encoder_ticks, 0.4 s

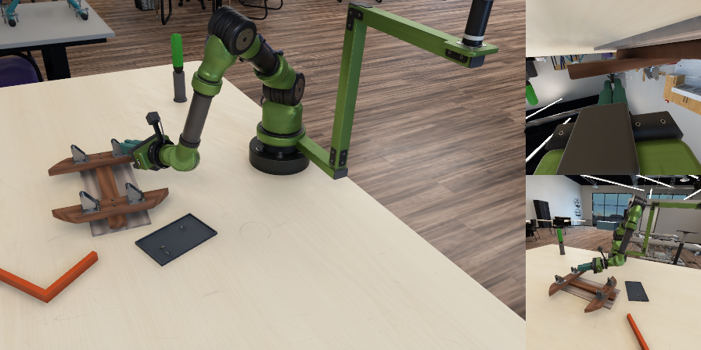R joints -35 46 -22 127 -110 72 -36, 385 -118 71, 39 -89 -23, 90 42 -12, 6. Camera 602 977 674, -42 -74 -54, -88 47 3
1655,2574,1803,3495,795,2872,1642,6

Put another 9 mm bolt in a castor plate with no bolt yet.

1656,2586,1802,3492,789,2875,1656,0
